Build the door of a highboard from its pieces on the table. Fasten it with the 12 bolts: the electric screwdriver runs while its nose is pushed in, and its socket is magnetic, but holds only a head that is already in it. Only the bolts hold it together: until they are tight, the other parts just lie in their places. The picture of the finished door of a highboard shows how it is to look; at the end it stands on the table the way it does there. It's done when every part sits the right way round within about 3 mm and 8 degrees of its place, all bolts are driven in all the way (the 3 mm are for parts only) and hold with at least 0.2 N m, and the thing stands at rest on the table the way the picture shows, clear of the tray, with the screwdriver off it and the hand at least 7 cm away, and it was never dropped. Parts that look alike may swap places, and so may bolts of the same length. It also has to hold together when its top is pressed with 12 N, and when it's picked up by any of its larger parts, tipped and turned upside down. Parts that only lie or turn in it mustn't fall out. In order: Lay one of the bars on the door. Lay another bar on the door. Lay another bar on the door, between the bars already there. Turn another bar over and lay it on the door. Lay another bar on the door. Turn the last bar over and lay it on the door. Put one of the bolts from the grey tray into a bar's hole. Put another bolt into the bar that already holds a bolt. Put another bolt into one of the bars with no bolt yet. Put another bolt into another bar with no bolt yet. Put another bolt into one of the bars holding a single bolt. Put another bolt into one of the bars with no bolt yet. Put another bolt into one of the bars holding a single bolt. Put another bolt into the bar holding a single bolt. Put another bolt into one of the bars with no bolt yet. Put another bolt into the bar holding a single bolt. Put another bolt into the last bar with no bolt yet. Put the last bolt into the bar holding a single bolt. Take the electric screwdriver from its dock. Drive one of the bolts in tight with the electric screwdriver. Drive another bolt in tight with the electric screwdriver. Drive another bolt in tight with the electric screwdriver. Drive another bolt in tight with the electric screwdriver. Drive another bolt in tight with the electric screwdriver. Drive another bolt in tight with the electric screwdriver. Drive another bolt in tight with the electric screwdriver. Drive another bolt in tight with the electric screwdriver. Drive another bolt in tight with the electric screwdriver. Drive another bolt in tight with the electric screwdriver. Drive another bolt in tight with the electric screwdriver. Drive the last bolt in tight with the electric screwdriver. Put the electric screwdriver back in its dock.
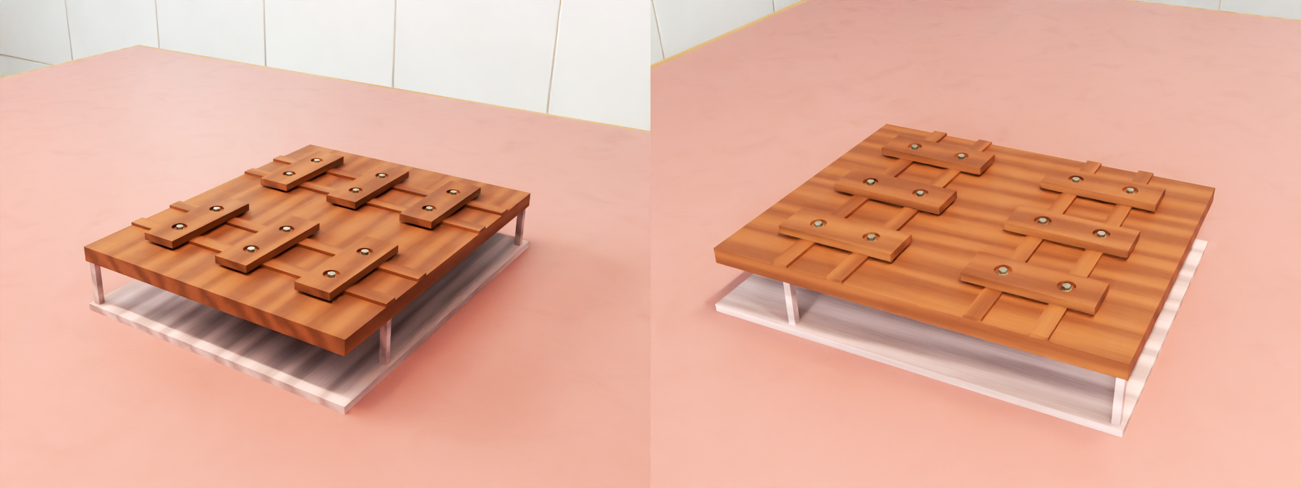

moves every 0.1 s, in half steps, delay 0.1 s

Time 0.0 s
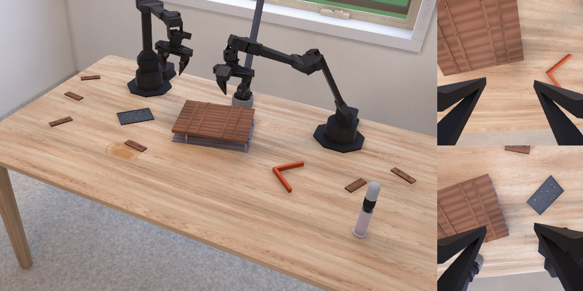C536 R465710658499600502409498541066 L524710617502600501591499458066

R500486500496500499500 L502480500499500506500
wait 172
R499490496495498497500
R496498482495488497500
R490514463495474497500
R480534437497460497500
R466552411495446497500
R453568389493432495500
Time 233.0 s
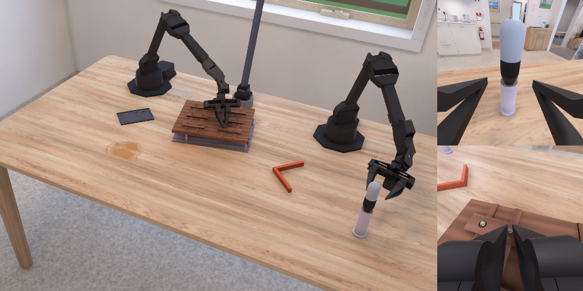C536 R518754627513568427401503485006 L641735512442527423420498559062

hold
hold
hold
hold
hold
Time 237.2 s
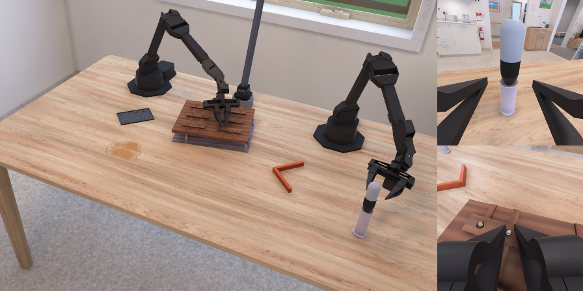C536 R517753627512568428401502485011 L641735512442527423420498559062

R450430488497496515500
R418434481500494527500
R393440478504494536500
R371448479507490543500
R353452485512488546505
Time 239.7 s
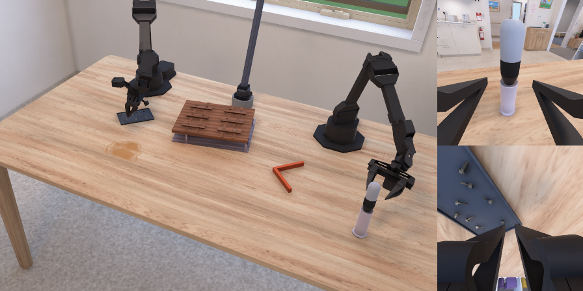C536 R415764658464593500489495401013 L641736512442527423420498560062

R488520509504498501500
R491512504
R493506504500500502500
R494502501
hold
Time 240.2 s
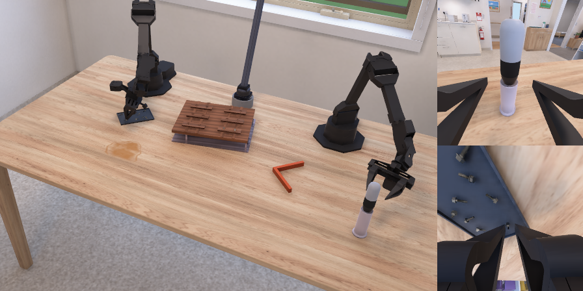C536 R413768660464593502491498400013 L641736512442527423420498560062

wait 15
R496498499
R498502502
R501506504
R503508505
R503508503
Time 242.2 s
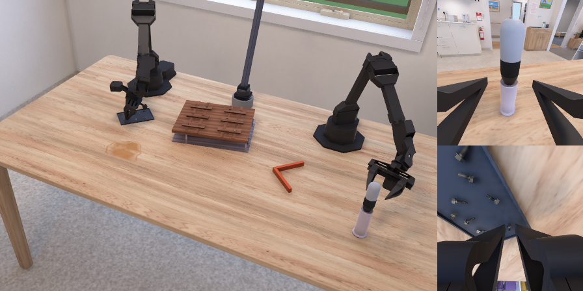C536 R413769660464593502490498400013 L641736512442527423420498560062

R502508502
R502508502
R502506500
hold
hold
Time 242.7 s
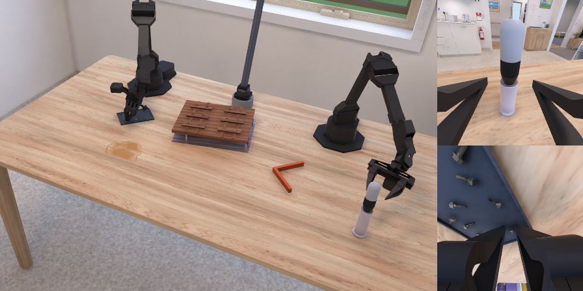C536 R413771661464593502490498401013 L641736512442527423420498560062

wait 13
R502500500498500500487
hold
hold
hold
hold
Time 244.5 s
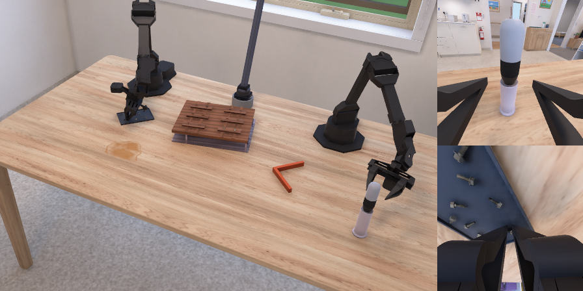C536 R413771661464593502490498401006 L641736512442527423420498560062

R503500497
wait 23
R503498495
R502488491496500499500
R501478487494500499500
R505470485
R508460480491498498500
R519448467490498492500
R537440455489498486500
R562438435487500476500
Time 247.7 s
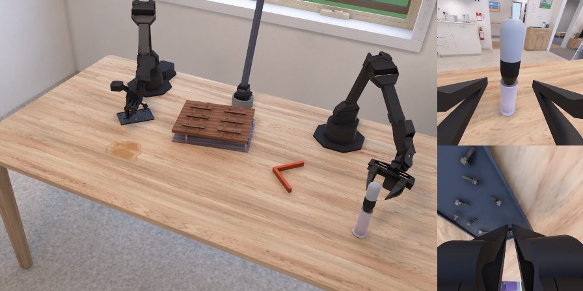C536 R414768661465593502490498401006 L641736512442527423420498560062

R585440420487502468500
R605440411485502460500
R618442411486502456500
R629442414488502454500
R635440417488504454500
